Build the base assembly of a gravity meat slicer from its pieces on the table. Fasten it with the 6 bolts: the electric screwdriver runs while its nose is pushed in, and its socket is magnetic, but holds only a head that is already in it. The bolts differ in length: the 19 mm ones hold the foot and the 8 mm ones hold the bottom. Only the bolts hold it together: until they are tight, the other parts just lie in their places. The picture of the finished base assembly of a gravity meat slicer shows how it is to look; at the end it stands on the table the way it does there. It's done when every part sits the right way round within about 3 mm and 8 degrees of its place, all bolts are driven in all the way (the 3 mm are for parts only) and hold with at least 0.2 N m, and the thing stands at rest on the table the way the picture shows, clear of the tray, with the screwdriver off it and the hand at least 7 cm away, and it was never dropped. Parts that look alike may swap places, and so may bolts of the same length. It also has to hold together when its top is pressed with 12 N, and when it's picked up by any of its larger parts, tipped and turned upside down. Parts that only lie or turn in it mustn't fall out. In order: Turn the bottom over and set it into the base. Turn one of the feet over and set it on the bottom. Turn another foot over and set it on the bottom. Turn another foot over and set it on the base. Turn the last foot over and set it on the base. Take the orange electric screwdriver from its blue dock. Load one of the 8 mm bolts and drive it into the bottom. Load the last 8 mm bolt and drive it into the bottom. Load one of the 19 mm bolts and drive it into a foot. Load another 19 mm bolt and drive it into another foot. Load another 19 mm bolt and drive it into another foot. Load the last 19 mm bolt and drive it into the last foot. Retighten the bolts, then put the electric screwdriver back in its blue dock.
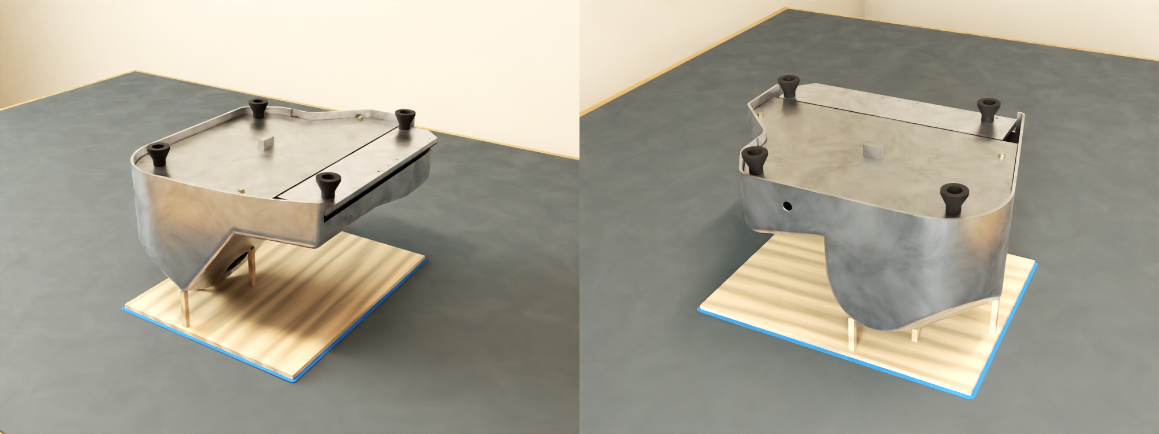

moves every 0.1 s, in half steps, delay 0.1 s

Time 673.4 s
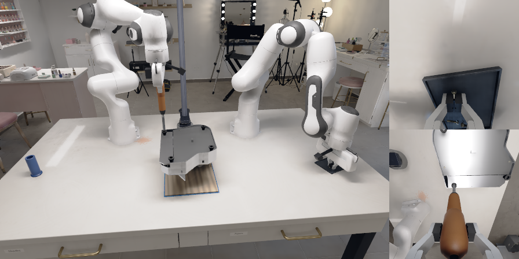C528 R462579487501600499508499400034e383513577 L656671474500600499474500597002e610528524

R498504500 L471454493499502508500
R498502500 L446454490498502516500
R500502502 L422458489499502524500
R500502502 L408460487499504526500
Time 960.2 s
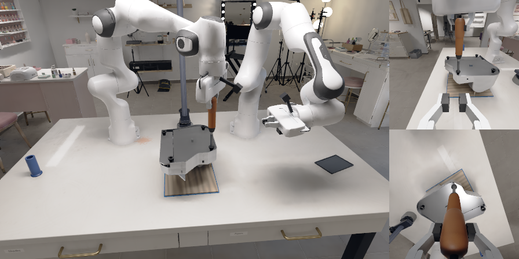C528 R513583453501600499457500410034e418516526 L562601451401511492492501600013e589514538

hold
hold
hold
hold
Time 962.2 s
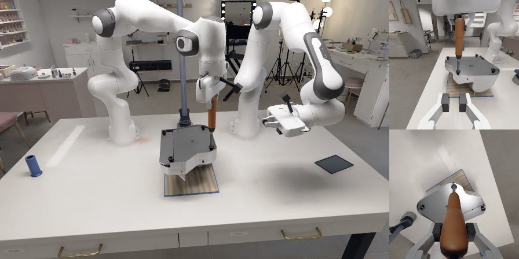C528 R513583453501600499457500410034e418516526 L562601451401511492492501600013e589514538

hold
hold
hold
hold
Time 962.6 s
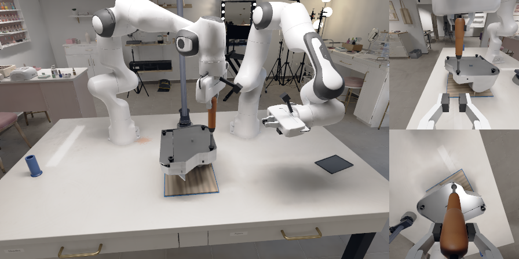C528 R513583453501600499457500410034e418516526 L562601451401511492492501600013e589514538

hold
hold
hold
hold
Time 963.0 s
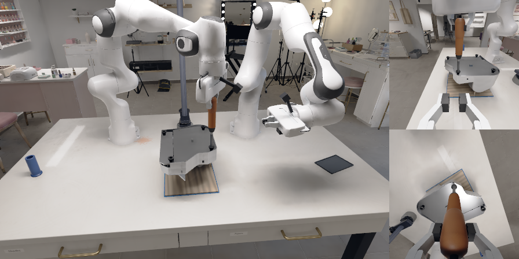C528 R513583453501600499457500410034e418516526 L562601451401511492492501600013e589514538

hold
hold
hold
hold
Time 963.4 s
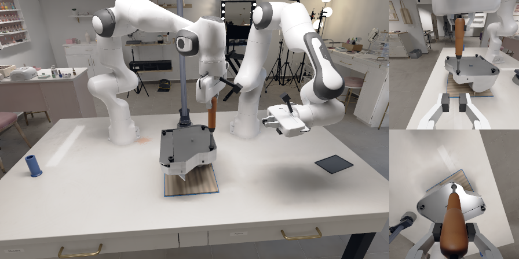C528 R513583453501600499457500410034e418516526 L562601451401511492492501600013e589514538

hold
hold
hold
hold
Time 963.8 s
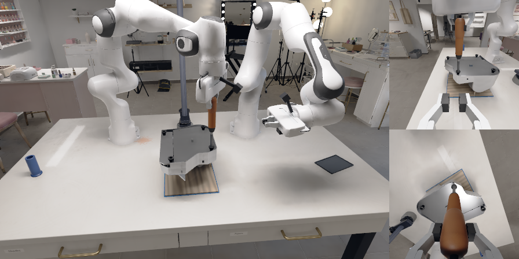C528 R513583453501600499457500410034e418516526 L562601451401511492492501600013e589514538

hold
hold
hold
hold
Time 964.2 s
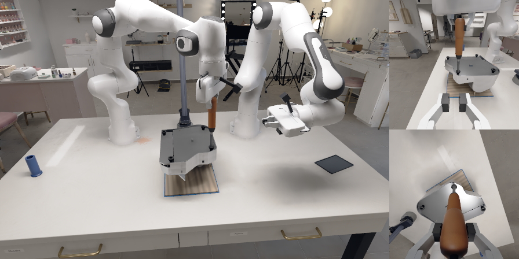C528 R513583453501600499457500410034e418516526 L562601451401511492492501600013e589514538

hold
hold
hold
hold
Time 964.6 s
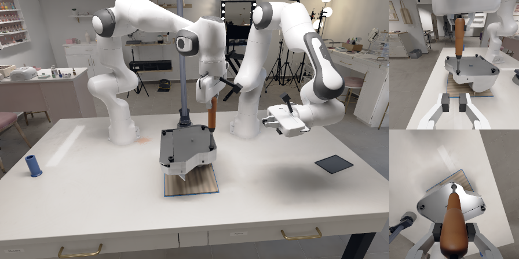C528 R513583453501600499457500410034e418516526 L562601451401511492492501600013e589514538

hold
hold
hold
hold
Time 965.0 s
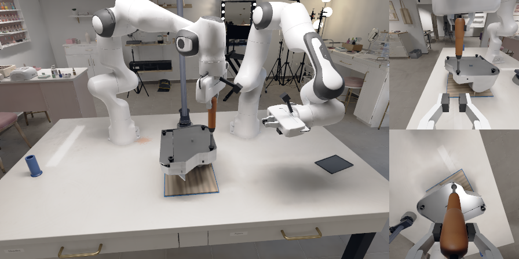C528 R513583453501600499457500410034e418516526 L562601451401511492492501600013e589514538

hold
hold
hold
hold
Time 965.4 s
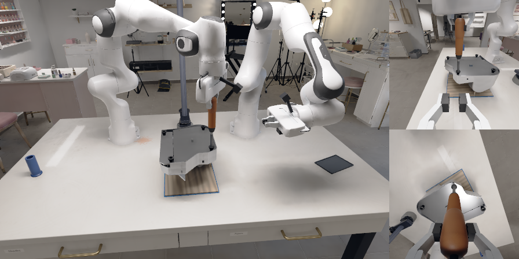C528 R513583453501600499457500410034e418516526 L562601451401511492492501600013e589514538

hold
hold
hold
hold
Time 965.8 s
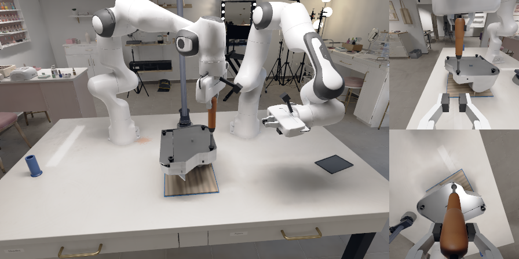C528 R513583453501600499457500410034e418516526 L562601451401511492492501600013e589514538

hold
hold
hold
hold
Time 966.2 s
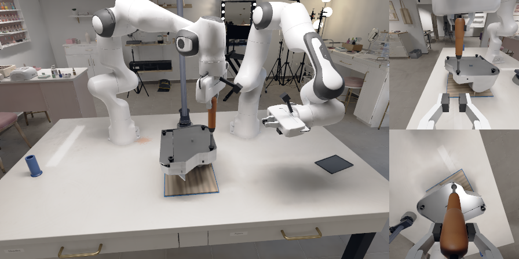C528 R513583453501600499457500410034e418516526 L562601451401511492492501600013e589514538

hold
hold
hold
hold
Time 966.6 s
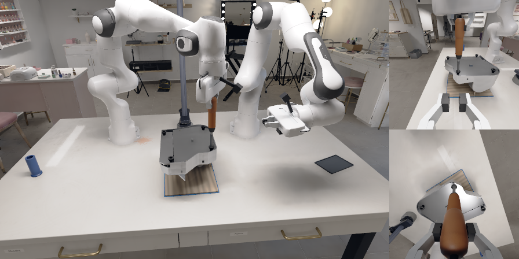C528 R513583453501600499457500410034e418516526 L562601451401511492492501600013e589514538

hold
hold
hold
hold
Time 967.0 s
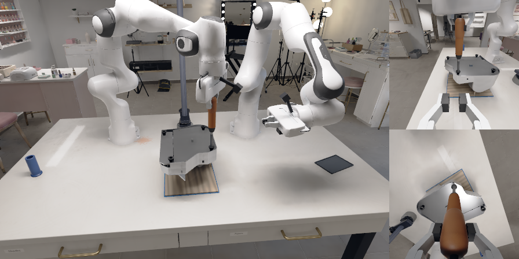C528 R513583453501600499457500410034e418516526 L562601451401511492492501600013e589514538

hold
hold
hold
hold
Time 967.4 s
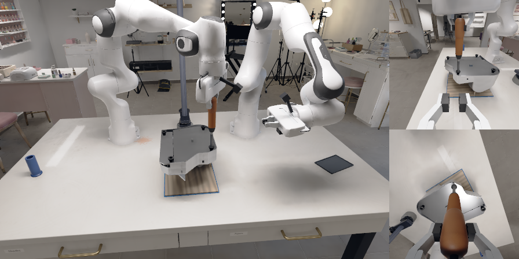C528 R513583453501600499457500410034e418516526 L562601451401511492492501600013e589514538

hold
hold
hold
hold
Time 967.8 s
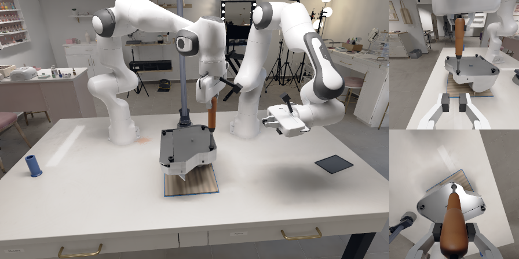C528 R513583453501600499457500410034e418516526 L562601451401511492492501600013e589514538

hold
hold
hold
hold
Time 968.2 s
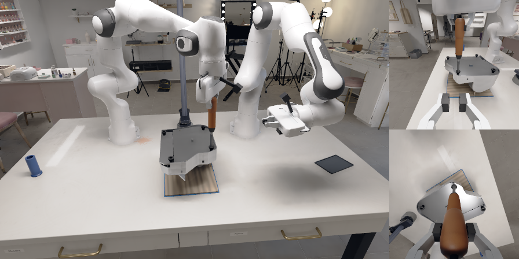C528 R513583453501600499457500410034e418516526 L562601451401511492492501600013e589514538

hold
hold
hold
hold
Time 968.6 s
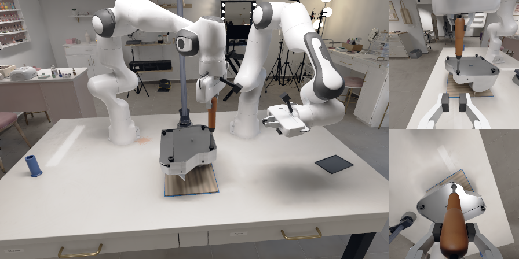C528 R513583453501600499457500410034e418516526 L562601451401511492492501600013e589514538

hold
hold
hold
R500506500
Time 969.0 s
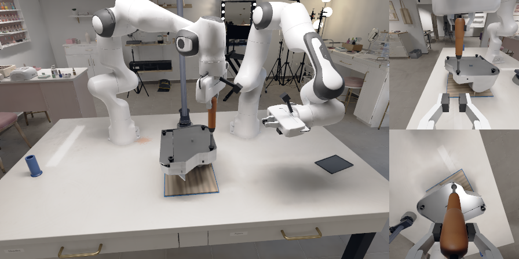C528 R513583453501600499457500410034e418516526 L562601451401511492492501600013e589514538

R500494500
R500476500
R500456502
R494436503
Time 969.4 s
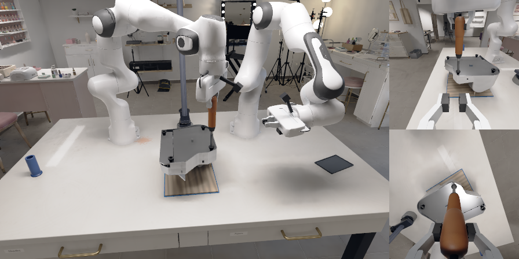C528 R513581453501600499457500410034e418516526 L562602451401511492492501600013e589514538

R470444504500504500500
R442460503500510500500
R418484506500512500500
R407500511500514500500
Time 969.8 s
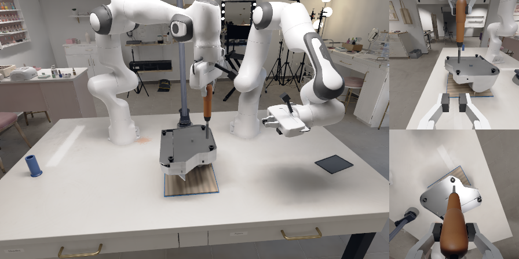C528 R505571454501600499453500412034e411512533 L562602451401511492492501600013e589514538

R399510510500516500500
R396508509502516500500
R400508508500514502500
R402508510500514502500
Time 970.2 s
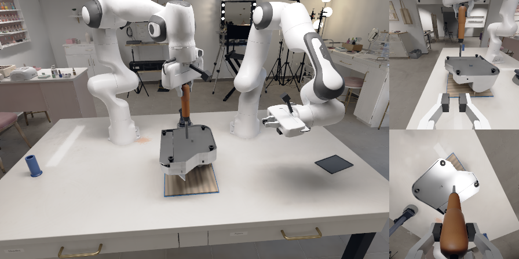C528 R483573455502600499443500418034e400509546 L562602451401511492492501600013e589514538

R400510510500514502500
R399510510500516500500 L500500500
R399510512500516500500
R399508510500514502500
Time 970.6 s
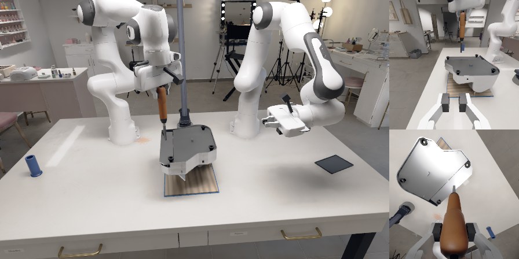C528 R462576458502600499434500425034e392509558 L562602451401511492492501600013e589514538

R398510508500514502500
R400510508500516502500e467510544
R399508510500516500500 L500500500
R399504512502514500500
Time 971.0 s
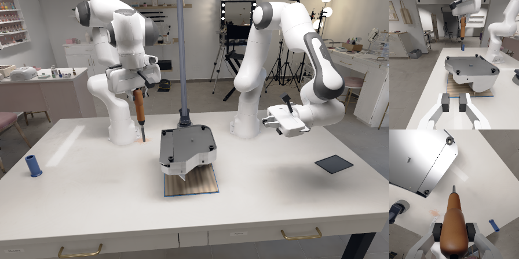C528 R440578459501600498426500433034e385511568 L562602451401511492492501600013e589514538

R399502510500514502500
R398504508500516502500
R398508508500516502500
R400510510500516500500
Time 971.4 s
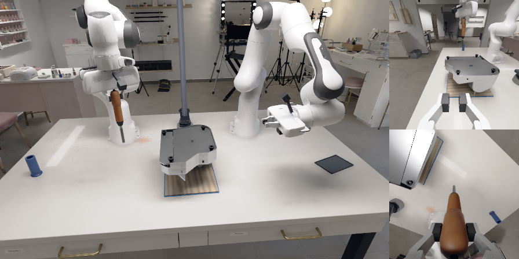C528 R417580461501600499419500441034e381514577 L562602451401511492492501600013e589514538

R401510512500514502500
R399508512500514502500
R397508511500516502500
R399508510500516500500
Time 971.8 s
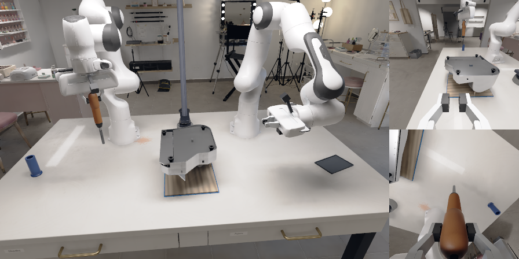C528 R398582464501600498414500449034e381516582 L562602451401511492492501600013e589514538

R400510508500516500500
R398512508500516502500
R400510510500516502500
R403506512500514502500
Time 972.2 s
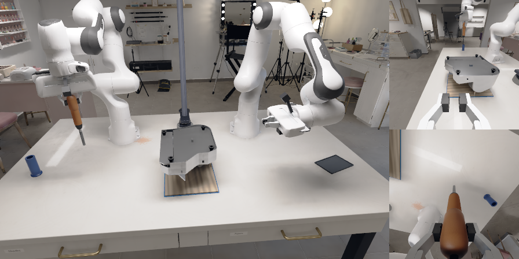C528 R374585466501600498408500461034e383517585 L562602451401511492492501600013e589514538

R400508510500514502500
R400510508500516500500
R400510508500516500500
R398508508500516502500
